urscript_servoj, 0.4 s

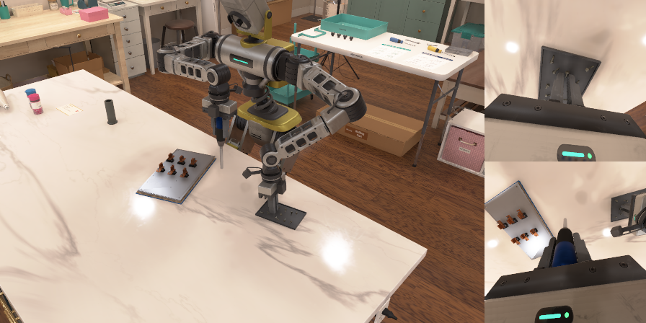R joints 95 -11 -85 76 -86 95 -102, 369 139 990, 0 0 -100, -17 98 0, 31. L joints 91 71 -124 109 -105 64 -34, 357 371 776, -2 10 -99, -98 -22 0, 8. Torso joints 390. Base. Camera 1246 1035 1683, -62 -56 -54, -67 74 0
servoj([1.6591, -0.1882, -1.4807, 1.3322, -1.5014, 1.6627, -1.7875]) # right
rq_move(183) # right
servoj([1.5914, 1.2354, -2.1607, 1.9029, -1.8365, 1.1146, -0.5981]) # left
rq_move(236) # left
set_torso([0.390])
set_base([0.000, 0.000, 0.0000])

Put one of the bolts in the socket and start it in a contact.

servoj([1.6602, -0.1892, -1.4795, 1.3300, -1.5005, 1.6642, -1.7885]) # right
rq_move(255) # right
servoj([1.5870, 1.2329, -2.1624, 1.9010, -1.8407, 1.1086, -0.5951]) # left
rq_move(255) # left
set_base([0.000, 0.000, -0.0003])
